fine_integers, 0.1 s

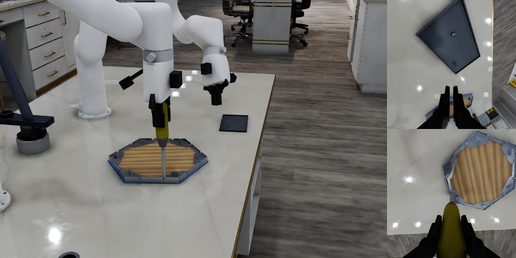R 478 -124 199, 1 0 -100, 6 100 0, 34. L 540 318 99, 15 -45 -88, 83 -42 36, 6. Camera 814 -1153 620, -22 89 -39, 97 23 -2
47821,-12385,19864,899,31322,59,3404,54002,31821,9859,23032,13127,-1382,600

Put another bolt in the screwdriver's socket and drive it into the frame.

47801,-12404,19827,898,31332,44,34,55977,32802,9898,20562,17882,-1655,800
